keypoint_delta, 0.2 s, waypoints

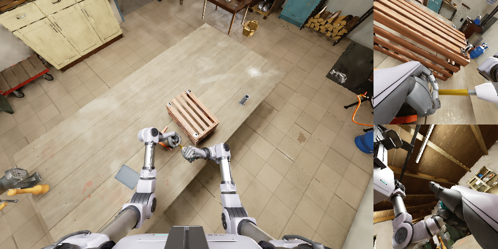R -16 628 36, -73 -13 -67, -42 -69 59, 0, tips 68 94 80, 21 32 66, 5 29 60, -10 27 57, -27 39 70. L -48 789 165, 61 55 -57, -43 -38 -82, 0, tips 15 -39 108, 21 -50 110, 5 -44 68, -11 -41 60, -27 -38 55. Base. Head 0 69. Camera 869, 0 93 36, 100 0 0

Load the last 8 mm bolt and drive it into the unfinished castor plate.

R500499500502504498498498503t496501500i500502498m500504498r500502496l500501497 L498503502t502498499i500502499m500500501r500500500l500500500
